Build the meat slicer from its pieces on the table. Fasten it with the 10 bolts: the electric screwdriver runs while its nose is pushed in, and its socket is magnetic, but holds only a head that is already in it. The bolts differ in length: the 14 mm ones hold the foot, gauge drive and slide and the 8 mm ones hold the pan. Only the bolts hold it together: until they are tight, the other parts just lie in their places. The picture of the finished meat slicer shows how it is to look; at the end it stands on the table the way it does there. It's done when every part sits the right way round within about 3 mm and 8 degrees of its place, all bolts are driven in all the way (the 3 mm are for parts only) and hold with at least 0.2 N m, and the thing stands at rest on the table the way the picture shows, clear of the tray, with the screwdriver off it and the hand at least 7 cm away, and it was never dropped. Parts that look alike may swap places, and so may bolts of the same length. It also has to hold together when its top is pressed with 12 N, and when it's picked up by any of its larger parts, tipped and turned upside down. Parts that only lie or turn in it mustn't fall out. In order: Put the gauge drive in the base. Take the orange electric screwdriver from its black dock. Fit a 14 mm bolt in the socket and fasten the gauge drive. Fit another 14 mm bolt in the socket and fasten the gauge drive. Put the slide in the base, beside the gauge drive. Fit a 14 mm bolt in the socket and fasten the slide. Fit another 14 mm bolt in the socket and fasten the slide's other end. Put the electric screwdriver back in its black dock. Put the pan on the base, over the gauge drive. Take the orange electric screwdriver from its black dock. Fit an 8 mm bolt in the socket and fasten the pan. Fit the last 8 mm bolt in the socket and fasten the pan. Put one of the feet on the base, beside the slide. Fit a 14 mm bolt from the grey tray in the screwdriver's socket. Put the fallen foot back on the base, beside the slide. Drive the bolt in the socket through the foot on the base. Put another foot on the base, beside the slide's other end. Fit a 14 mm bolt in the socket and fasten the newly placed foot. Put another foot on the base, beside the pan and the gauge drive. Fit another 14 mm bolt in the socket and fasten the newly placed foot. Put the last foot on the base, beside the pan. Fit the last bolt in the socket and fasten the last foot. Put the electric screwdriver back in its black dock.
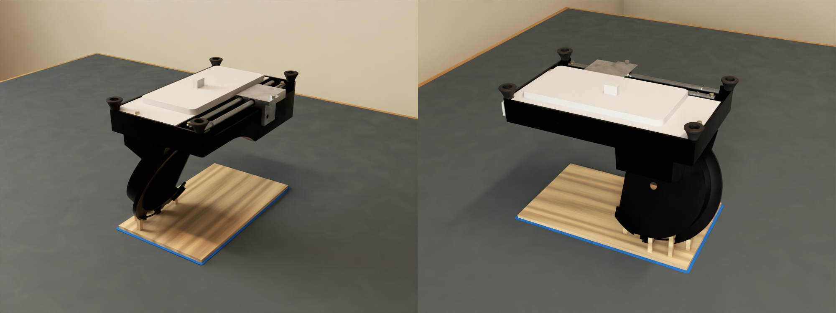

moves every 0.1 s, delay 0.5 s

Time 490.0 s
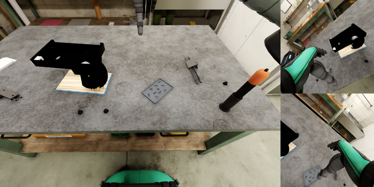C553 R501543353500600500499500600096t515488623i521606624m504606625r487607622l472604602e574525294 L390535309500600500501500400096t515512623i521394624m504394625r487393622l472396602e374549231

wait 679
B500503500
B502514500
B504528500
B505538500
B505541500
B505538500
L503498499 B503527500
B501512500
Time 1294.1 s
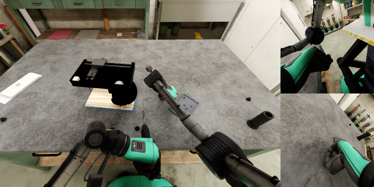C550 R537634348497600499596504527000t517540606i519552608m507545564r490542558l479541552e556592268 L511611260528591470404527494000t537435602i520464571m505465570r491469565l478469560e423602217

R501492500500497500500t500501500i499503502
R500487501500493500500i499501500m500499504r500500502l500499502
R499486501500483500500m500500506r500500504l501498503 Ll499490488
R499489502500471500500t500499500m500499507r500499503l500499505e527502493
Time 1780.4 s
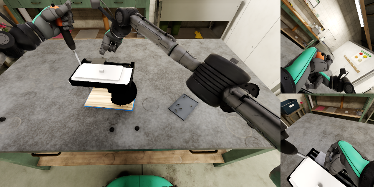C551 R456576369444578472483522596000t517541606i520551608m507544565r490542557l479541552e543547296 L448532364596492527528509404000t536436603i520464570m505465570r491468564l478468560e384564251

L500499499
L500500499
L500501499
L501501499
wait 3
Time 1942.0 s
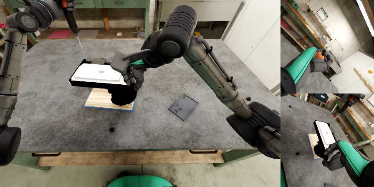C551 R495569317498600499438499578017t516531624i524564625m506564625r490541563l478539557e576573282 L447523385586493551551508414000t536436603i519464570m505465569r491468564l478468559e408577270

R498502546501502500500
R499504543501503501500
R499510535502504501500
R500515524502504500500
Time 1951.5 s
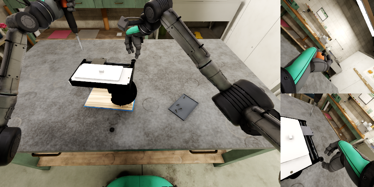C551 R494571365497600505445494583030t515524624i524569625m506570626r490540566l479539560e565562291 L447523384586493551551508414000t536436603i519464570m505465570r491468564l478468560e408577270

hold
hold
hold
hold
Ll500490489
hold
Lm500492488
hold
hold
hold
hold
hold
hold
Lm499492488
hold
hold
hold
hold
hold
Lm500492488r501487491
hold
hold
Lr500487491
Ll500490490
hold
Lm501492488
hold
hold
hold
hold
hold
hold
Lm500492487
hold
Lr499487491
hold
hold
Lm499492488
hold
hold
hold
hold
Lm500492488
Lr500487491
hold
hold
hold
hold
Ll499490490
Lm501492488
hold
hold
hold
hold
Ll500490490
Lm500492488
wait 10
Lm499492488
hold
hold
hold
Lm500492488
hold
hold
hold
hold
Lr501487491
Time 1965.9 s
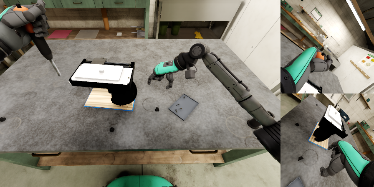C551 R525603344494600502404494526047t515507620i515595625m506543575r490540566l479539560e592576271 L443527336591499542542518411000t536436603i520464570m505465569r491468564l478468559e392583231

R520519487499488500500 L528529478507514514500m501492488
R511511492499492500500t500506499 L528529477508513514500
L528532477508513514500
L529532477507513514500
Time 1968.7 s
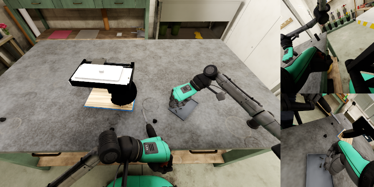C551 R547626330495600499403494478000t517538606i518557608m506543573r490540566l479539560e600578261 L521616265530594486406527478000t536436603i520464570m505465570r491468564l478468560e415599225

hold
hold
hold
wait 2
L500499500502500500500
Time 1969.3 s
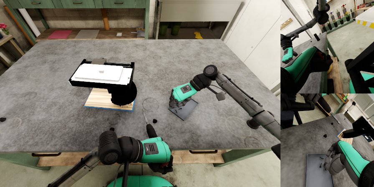C551 R547626330495600499403494478000t517538606i518557608m506543574r490540566l479539560e600578261 L521616265531594486406527478000t536436603i520464570m505465570r491468564l478468560e415599225

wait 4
Lr500488490
hold
Ll499491489
hold
hold
Lr500487491
Lm501492488l500490490
hold
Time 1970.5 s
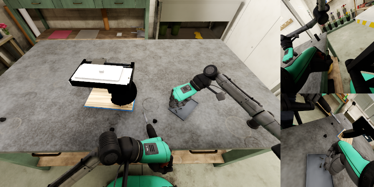C551 R547626330495600499403494478000t517538606i518557608m506543574r490540566l479539560e600578261 L521616265531594487406528478000t536436603i520464570m505465570r491468563l478468560e415599225

hold
Lm500492488
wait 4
R500503499500501500500
R500507497500502500500
R501511496500503500500
R502514496501503500500 Li501490486
R502513497
R501508499500501499500 Lm499492488
R500504500
R499501500500500500500
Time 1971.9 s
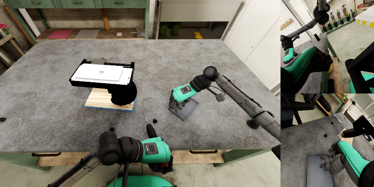C551 R547628329495600499402494480000t517538606i518557608m506543574r490540566l479539560e600579260 L521616265531594487406528478000t536436603i520464570m506465569r491468563l478468559e415599225

Lr500487491
Lm500492488
hold
Ll500490489
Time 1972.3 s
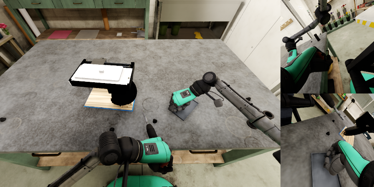C551 R547632328495600499402495482000t517538606i518557608m506543574r490540566l479539560e600580258 L521616265531594487406528478000t536436603i520464570m506465570r491468564l478468559e415599225

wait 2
Ll501490489
Li502491485l501491490
hold
R500500500
R500501500
R500501500
R500502500
hold
Ll500492490
Rt500503500i500497500
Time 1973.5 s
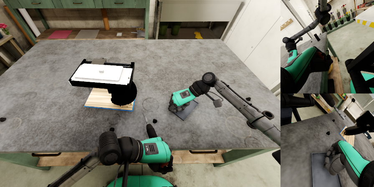C551 R547633328495600499402495482000t517538606i518557608m506543574r490540566l479539560e600580258 L521616265531594487406528478000t536436603i520464570m505465570r491468564l478468559e415599225

R500502499t500504500i500496500
Rt500504500i500496500
Rt500499500i500500501 Lm501492488
Rt501502498i501498498m500500499r500500499l500500499
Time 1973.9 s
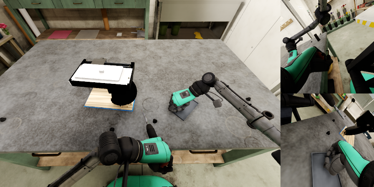C551 R547633328495600499402495482000t517538606i519556608m506543574r490540566l479539560e600580259 L521616265531594487406528478000t536436603i520464570m505465570r491468564l478468559e415599225

Rt501503498i501497498m500500497r500500497l501500497
Lr499487492
Ri500497499m500500497r500500497l501500497 Lm500492488
Rm500500497r500500497l500500498
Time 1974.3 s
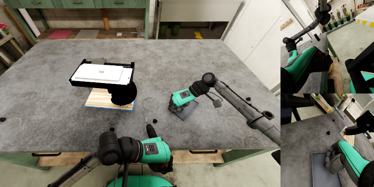C551 R547633328495600499402495482000t517540607i519554608m506543574r490540566l479539560e600580259 L521616265531594487406528478000t536436603i520464570m505465570r491468564l478468559e415599225

Rm500500497r500500497l500500498
Rm500500497r500500497l500500498 Lr500487491
Rm500500497l500501498
Rm500500497r500501498
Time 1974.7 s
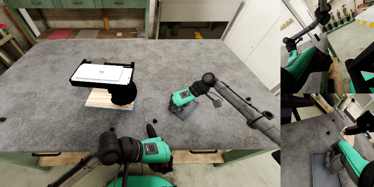C551 R547633328495600499402495482000t518540606i519553607m506543572r490540564l479539557e600580259 L521616265531594487406528478000t536436603i520464570m506465570r491468564l478468559e415599225

Rm500501498l500501499
Rm500501498l500501499 Lm499492488
Rr499501499
hold
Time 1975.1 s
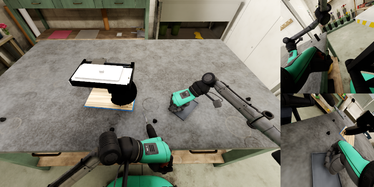C551 R547633328495600499402495482000t518540606i519553607m507544568r490540560l479539555e600580259 L521616265531594487406528478000t536436603i520464570m506465570r491468564l478468559e415599225

Re492511497
Rr500501499
hold
Ll500492491
Lm500492488
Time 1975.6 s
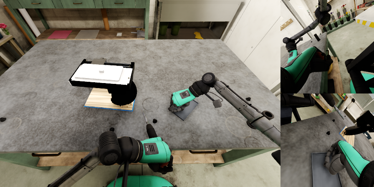C551 R547633328495600499402495482000t518540606i519553607m507545564r490542558l479541553e600580259 L521616265531594487406528478000t536436603i520464570m505465570r491468564l478468559e415599225

hold
hold
R500501499
R500499498
R501496499500505499500t500503498
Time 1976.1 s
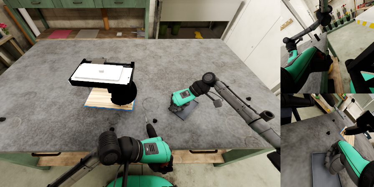C551 R547633328495600499402495482000t518540606i519553607m507545564r490542557l479541552e598582258 L521616265531594487406528478000t536436603i520464570m505465570r491468564l478468560e415599225

R503492502500511499500
R506490505499522499500
R510491508499535499500
R512493511499544499500 Ll500492490
R513494512500549498500
R514494513500551498500 Lm501492488
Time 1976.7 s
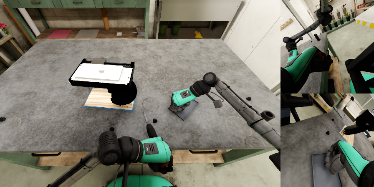C551 R548632328495600499401495488000t518540606i519553608m507545564r490542557l479541552e599582257 L521616265531594487406528478000t536436603i520464570m505465570r491468564l478468560e415599225

R514494513500552498500e501506480
R509496512499552499500t500503499
R502497512499552499500i501497498 Li501491485
R493500513500552498500
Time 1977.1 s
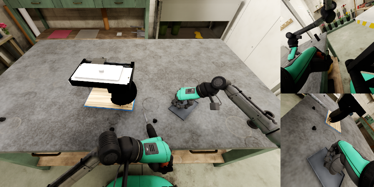C551 R552628332497600499409498541000t518540606i519553608m507545564r490542557l479541552e604582248 L521616265531594487406528478000t536436603i520464570m505465570r491468564l478468560e415599225

R483503513500552498500
R476504513499552499500 Lm500492487
R473504513499552500500
R472504513499552499500e434509535
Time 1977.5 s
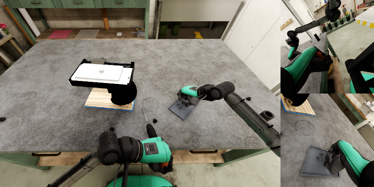C551 R557627338498600498472501596000t518541606i519553608m507545564r490542557l479541552e602587240 L521616265531594487406528478000t536436603i520464570m506465570r491468564l478468560e415599225

R472504512498552499500e442496541 Ll501492490
R475504510498546499500
R479505508499538499500 Lm499492488
R484507504499526499500 Lr500487490
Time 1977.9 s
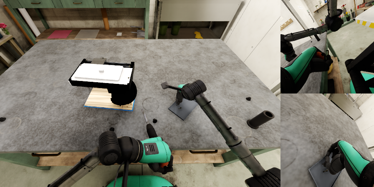C551 R550628343497600498538503592000t518541606i519553608m507545564r490542557l479541552e585596245 L521616265531594487406528478000t536436603i520464570m506465570r491468564l478468560e415599225

R491507501499514499500
R497507500
R499505500500501500500t500502499 Ll499490489
R500503499t500501499i500499499
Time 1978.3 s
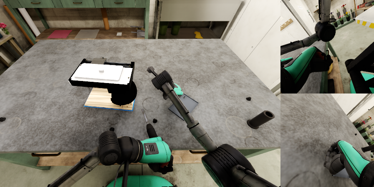C551 R539630347496600499589504545000t518541606i520553607m507545564r490542557l479541552e560596260 L521616265531594487406528478000t536436603i520464570m506465569r491468564l478468559e415599225

Rt500499500i500501500
Lm500492488r500487491
R500501500t500498500i500502500
R500499500 Ll500490490
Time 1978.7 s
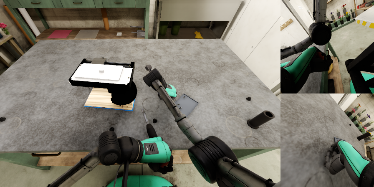C551 R536634348496600499596504527000t518541606i520553607m507545564r490542557l479541552e550593265 L521616265531594487406528478000t536436603i520464570m505465569r491468563l478468559e415599225

R500497500i500502501
R500492500500498500500i499502501m500500501r500500501l500500501
R500487500500495500500t500499501m500499505r500498503l500498503
R500486500500486500500m500499507r500498504l501497503
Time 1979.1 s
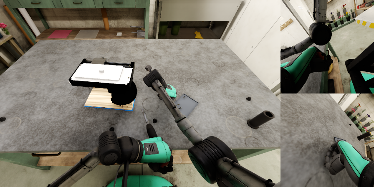C551 R536634348496600499596504527000t518540606i520554607m507545564r490542557l479541552e550594265 L521616265531594487406528478000t536436603i520464570m505465569r491468563l478468559e415599225

R500488501500475500500m500499507r500498504l501498503e524504493
R500491503500463500500m500500505r500498503 Li502491486m501492487
R500494503500453501500r500499503l500500502e545502489
R499496502500448501500
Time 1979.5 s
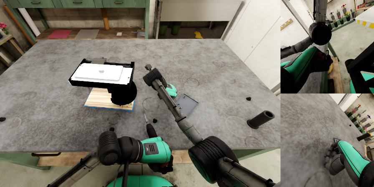C551 R536632348496600499596504529000t517539606i519556607m507544565r490542558l478541553e551593265 L521616265531594487406528478000t536436603i520464570m505465569r491468564l478468559e415599225

R499496501500447500500l500500502
R498496502500447501500r500501501e543490493
R498496503500447501500r500501501
R499497503500447501500r500501501l500501501 Lm500492488
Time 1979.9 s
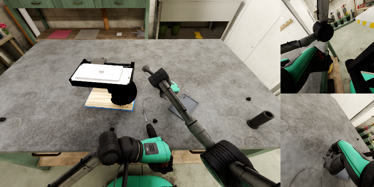C551 R536627349497600497575504566000t517538607i519556608m507543573r490539563l479538556e560595263 L521616265531594487406528478000t536436603i520464570m506465569r491468564l478468559e415599225

R499500502500447502500
R499502502500448502500r500500501
R500503503500448502500
R500503504500447501500
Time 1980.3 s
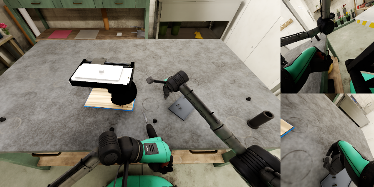C551 R535626350501600495505505600000t517538607i519556608m507543574r490540565l479538559e579593258 L521616265531594487406528478000t536436603i520464570m506465569r491468564l478468559e415599225

R499503503500447501500
R498503503500449502500 Lm499492488
R498503503499453502500
R499502502500462501500
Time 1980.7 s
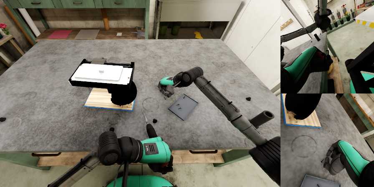C551 R535626351504600496433505574000t517538607i519556608m507543574r490540566l479539559e590586262 L521616265531594487406528478000t536436603i520464570m506465569r491468564l478468559e415599225

R499501501500474500500
R500500500500486500500
hold
Lm500492488
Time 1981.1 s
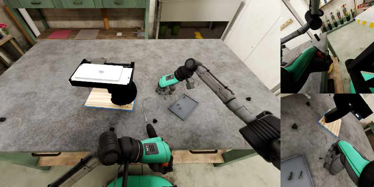C551 R535628352504600500400504507000t517538607i519556608m507543574r490540566l479539559e585578274 L521616265531594487406528478000t536436603i520464570m505465569r491468564l478468559e415599225

R500500500500500499500 Lr500487492
hold
R500500500500500500500
hold
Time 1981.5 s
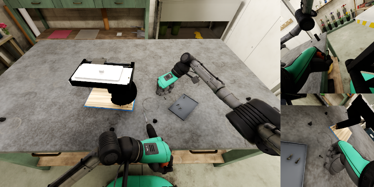C551 R534629353503600501404503474000t517538607i519556608m507543574r490540566l479539559e576572283 L521616265531594487406528478000t536436603i520464570m505465569r491468564l478468559e415599225

hold
Lr500487491
hold
hold
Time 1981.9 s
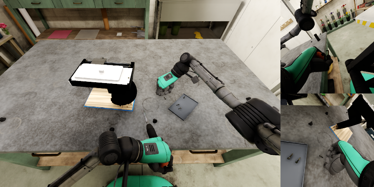C551 R534629353504600501404504473000t517538607i519556608m507543574r490540566l479539559e576572283 L521616265531594487406528478000t536436603i520464570m505465570r491468564l478468559e415599225

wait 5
Lm501492488
L504499500
L511500500
L522501500
L533502501
L541502501m500492488
L545502500i501491485
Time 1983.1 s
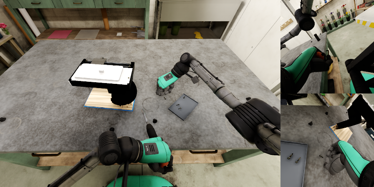C551 R534629353504600501404504473000t517538607i519556608m507543574r490540566l479539559e576572283 L521616265531594487406528478000t536436603i520464570m506465570r491468564l478468559e415599225

L546501500
L546502499
L544502500501499500500
L541503501
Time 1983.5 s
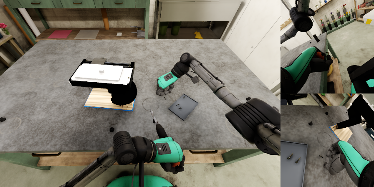C551 R534629353504600501404504473000t517538607i519556608m507543574r490540566l479539559e576572283 L535618265531594486406527478000t536436603i520464570m506465570r491468564l478468559e427604228

L533503501m499492488
L523502500l500490489
L512500500e509499505
L504499500
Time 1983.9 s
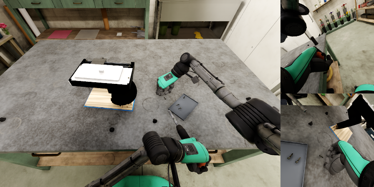C551 R534629353504600501404504473000t517538607i519556608m507543574r490540566l479539559e576572283 L552619265530594486406527478000t536436603i520464570m506465570r491468564l478468559e441605232

Lr500488490
hold
hold
Lm500492488r500487491
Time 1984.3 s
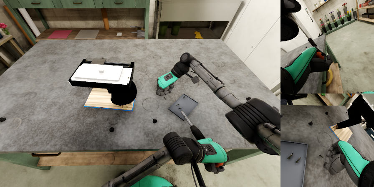C551 R534629353504600501404504473000t517538607i519556608m507543574r490540566l479539559e576572283 L565621265530594486406527478000t536436603i520464570m505465570r491468564l478468559e453605234

hold
hold
hold
hold
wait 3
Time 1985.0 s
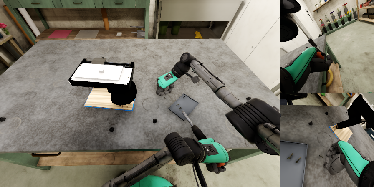C551 R534629353504600501404504473000t517538607i519556608m507543574r490540566l479539559e576572283 L565621265531594487406528478000t536436603i520464570m505465569r491468564l478468559e454604235

hold
hold
Li502491486
hold
Ll499490490
hold
hold
Lm501492488
Ll500490490
hold
hold
Lm500492488l500490490
hold
Lr500487491
hold
hold
hold
Lm499492488
hold
hold
hold
Ll500492490
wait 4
Lm500492488
R499501500500499500500t500505500i500496500 L499499504500500500500e498499507
R498505499500497500500 L497500512498499499500e493497517
R498508499500496500500i501495500 L495502525496498498500
R499510499500496500500t500501499i500498499r500500499 L492504539493497496500
R499509499500497500500t501504498i501496498m500500497r500500497l500500498 L490506546492497495500
R500506499t501504497l501500497 L490506546492497495500r499487491
Ri501496498m500500497r500500497 L491506539494498496500
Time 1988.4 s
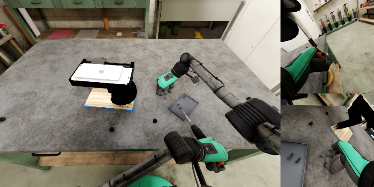C551 R534629353503600501404504472000t517540607i519555608m507543574r490540566l479539559e575572283 L565621266531594486407528477000t536436603i520464570m505465570r491468564l478468559e453604236

R500501499m500500497r500500497l501501497 L493506530497498497500i501491485
Rm500500497r500500497 L495506521
Rm500500497r500500497l500500498 L496505512
Rm500500497r500501497l500500498 L498502506
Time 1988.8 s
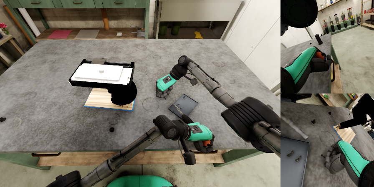C551 R534633352503600501405503468000t517542606i519553608m507543572r490540564l479539558e573572284 L562623282538590477409530470000t536436603i520464570m505465570r491468564l478468559e451602245

hold
Rm500501498l500501499
Rr500501499l500501499
Rl500501499
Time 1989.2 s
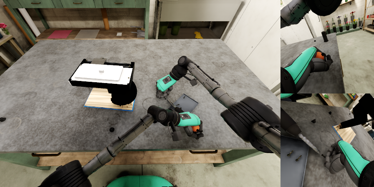C551 R534634352503600501405503468000t518542606i519552607m507543568r490540560l479540555e573572284 L560626295542587473411532467000t536436603i520464570m505465569r491468564l478468559e452600251

Rr499501499 Lr500487492
Lm501492488
hold
Rr500501500 Lr500487491
hold
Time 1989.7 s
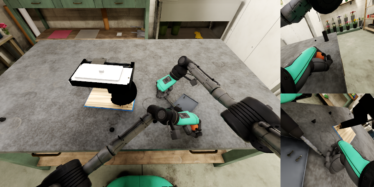C551 R534634352503600501405503468000t518542606i519552607m507544565r490541558l479541552e573572284 L560627295541587473411532467000t536436603i520464570m505465569r491468564l478468559e452600251

hold
Lm500492488
hold
hold
Ll501491490
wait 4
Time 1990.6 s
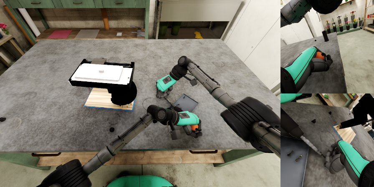C551 R534634352503600501405503468000t518542606i520552607m507544565r490543557l478541552e573572284 L560627295541587473411532467000t536436603i520464570m506465570r491468564l478468559e452600251

Lm499492488
hold
Li502491486
Ll500492490
hold
hold
hold
Lm500492488
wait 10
Lm501492488
hold
hold
hold
hold
Li501491485m500492488
L499500500
L499501500
L499502499
L499503499r500487490
L498504499
L498503500m499492488
L498502501
L498501503
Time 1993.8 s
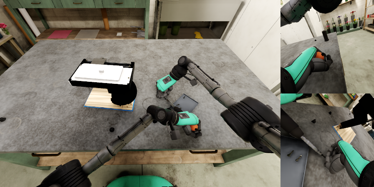C551 R534634352503600501405503468000t518542606i520552607m507544565r490543557l478541552e573572284 L559627295541587473411532467000t536436603i520464570m506465570r491468564l478468559e451600251

L498501504500500500500
R500500500
L499500502r500487491
Lm500492488
